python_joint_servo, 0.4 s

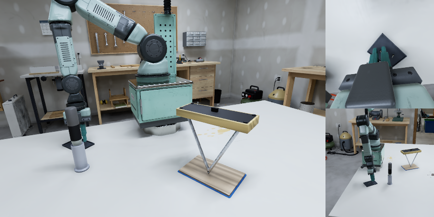R joints 94 51 10 131 -3 -2 -84, 60 -363 37, 14 0 -99, -1 -100 -1, 12. Camera 816 -258 370, -91 30 -30, 33 94 -4
arm.servo_j([1.645, 0.897, 0.174, 2.279, -0.058, -0.031, -1.470])
arm.gripper.move(0.012)

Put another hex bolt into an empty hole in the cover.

arm.servo_j([1.635, 0.902, 0.169, 2.275, -0.054, -0.034, -1.468])
